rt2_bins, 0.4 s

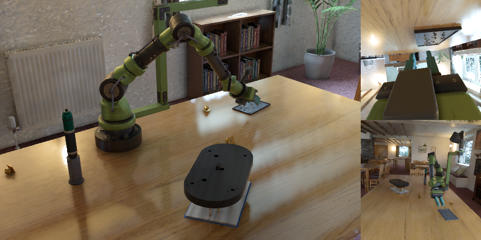R 110 568 60, -21 80 -56, -96 -29 -6, 30. Camera 1268 -612 718, -74 52 -42, 58 81 -2

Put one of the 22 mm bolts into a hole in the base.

0 110 135 114 125 137 132 175
